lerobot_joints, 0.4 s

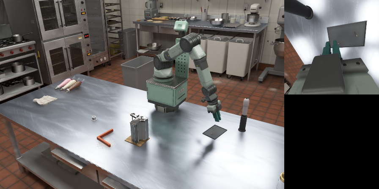R joints -62 51 15 114 7 1 -16, 91 453 78, -11 31 -95, 97 -17 -17, 11. Camera 1507 891 947, -72 -54 -43, -59 81 -4
{"j1.pos": -62.0, "j2.pos": 50.9, "j3.pos": 15.3, "j4.pos": 113.9, "j5.pos": 7.4, "j6.pos": 1.3, "j7.pos": -15.9, "grip.pos": 12}

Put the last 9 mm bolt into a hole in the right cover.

{"j1.pos": -61.8, "j2.pos": 52.0, "j3.pos": 15.7, "j4.pos": 111.6, "j5.pos": -1.3, "j6.pos": 5.6, "j7.pos": -24.6, "grip.pos": 12}
